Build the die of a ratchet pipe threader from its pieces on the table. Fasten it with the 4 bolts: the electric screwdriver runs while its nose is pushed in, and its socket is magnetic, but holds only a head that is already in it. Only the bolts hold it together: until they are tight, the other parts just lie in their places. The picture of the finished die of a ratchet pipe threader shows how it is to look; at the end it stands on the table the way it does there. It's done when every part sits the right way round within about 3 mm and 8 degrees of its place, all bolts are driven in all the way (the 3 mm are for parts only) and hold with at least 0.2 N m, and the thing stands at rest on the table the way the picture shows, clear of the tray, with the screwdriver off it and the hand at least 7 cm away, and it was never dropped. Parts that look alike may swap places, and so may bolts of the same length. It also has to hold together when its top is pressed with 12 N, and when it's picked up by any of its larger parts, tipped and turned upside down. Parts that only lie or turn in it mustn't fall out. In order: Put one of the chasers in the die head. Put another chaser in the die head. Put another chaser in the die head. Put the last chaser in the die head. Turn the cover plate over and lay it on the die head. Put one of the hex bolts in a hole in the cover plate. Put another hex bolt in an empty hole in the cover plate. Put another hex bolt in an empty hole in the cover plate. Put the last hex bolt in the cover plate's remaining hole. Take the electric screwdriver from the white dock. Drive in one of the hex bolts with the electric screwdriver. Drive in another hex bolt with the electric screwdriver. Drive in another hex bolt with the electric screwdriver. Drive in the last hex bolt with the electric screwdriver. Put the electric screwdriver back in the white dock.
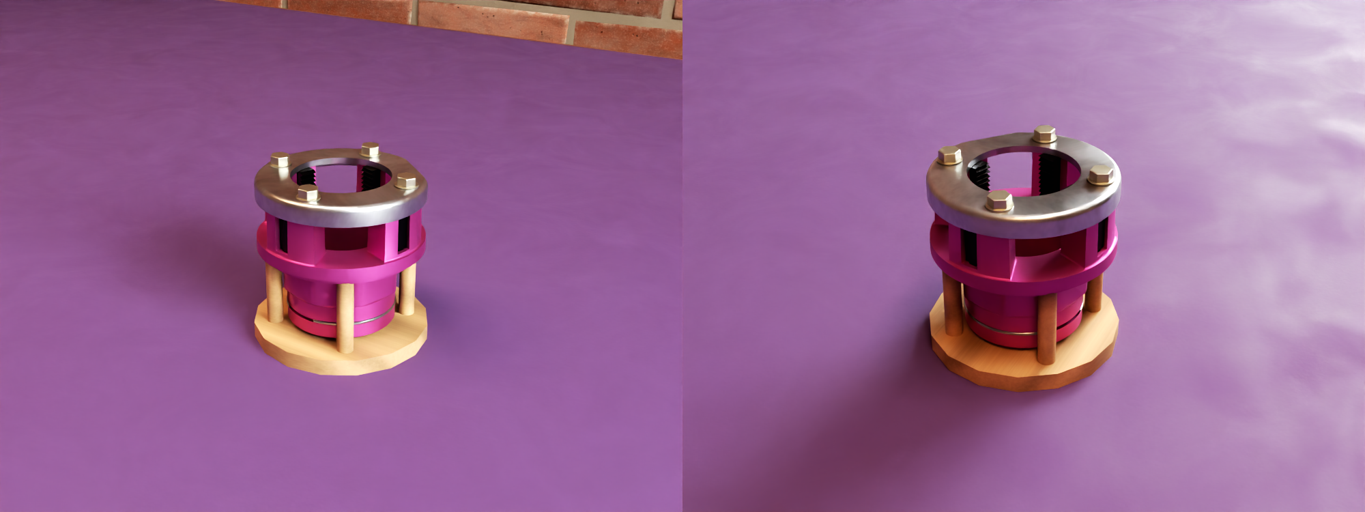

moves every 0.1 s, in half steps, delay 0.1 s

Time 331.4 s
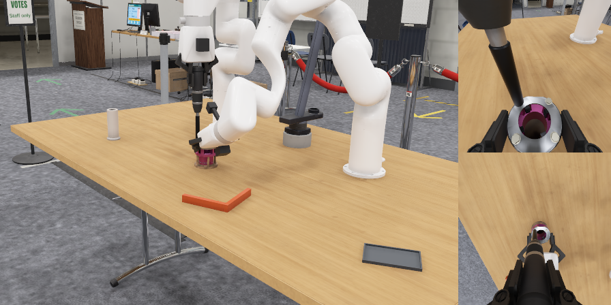C517 R475562632501600500591499542032e494486736 L483611629463550578591500543067e557502633

hold
hold
hold
hold
R501512503
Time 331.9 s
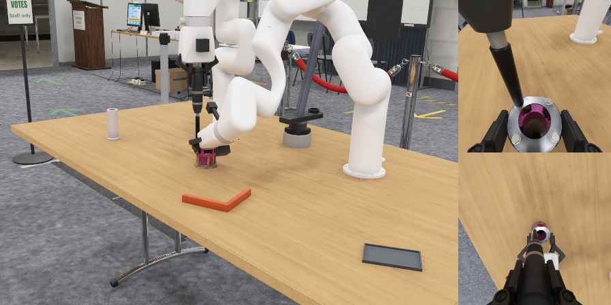C517 R475562632501600500591499542032e494486736 L483610629463551578591500543067e557502633

hold
hold
R499510502
hold
hold
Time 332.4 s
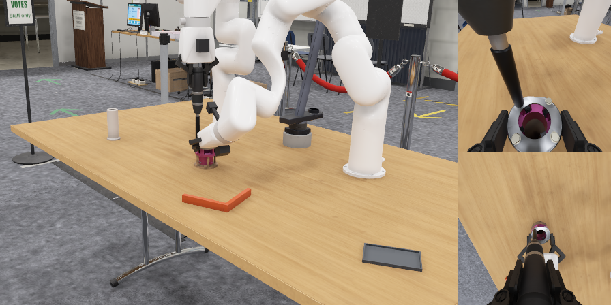C517 R475562632501600500591500542032e494486736 L483610629463551578591500543067e557502633

R499512502
hold
hold
hold
hold
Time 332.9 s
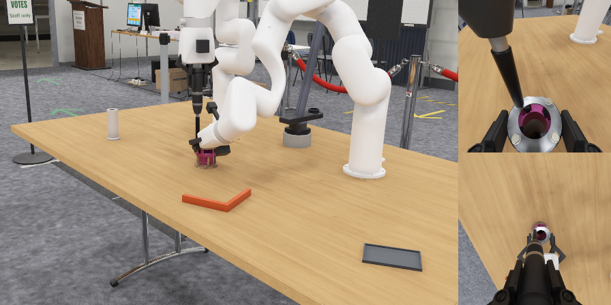C517 R475563632501600500591499542032e494486736 L483610629463551578591500543067e557502633

hold
R499512502
hold
hold
hold
